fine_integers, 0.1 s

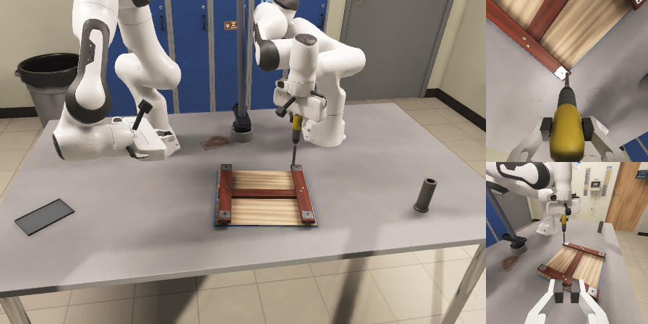R 471 -291 1050, -33 93 -14, 94 33 0, 8. L 298 143 983, 0 1 -100, -82 -57 0, 34. Camera 1417 -241 1576, -82 14 -55, 16 99 2
47129,-29060,104999,-10397,-14716,-9044,819,29821,14295,98287,-27822,14481,111,3401

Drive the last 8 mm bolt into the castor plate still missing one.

47126,-29062,105005,-10441,-14698,-9003,910,29804,14192,98403,-27808,14480,111,29
